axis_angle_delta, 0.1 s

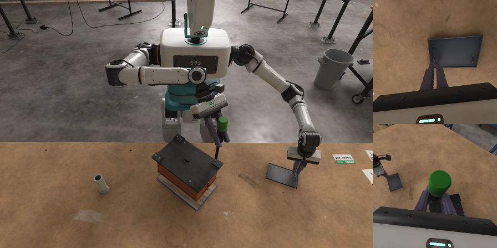R 540 88 1100, 55 37 -75, 56 -83 0, 30. L 472 502 791, -4 14 -99, -32 -94 -12, 8. Base. Camera 1087 -64 1767, -69 2 -72, 1 100 2

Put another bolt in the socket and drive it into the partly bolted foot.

right position: 0.0 -0.1 -0.5; gripper: 0.0
left position: 0.0 0.0 -1.0; rotation: 0.03 0.81 -0.58 1.0; gripper: 0.9
base: 0.0 0.0 0.0
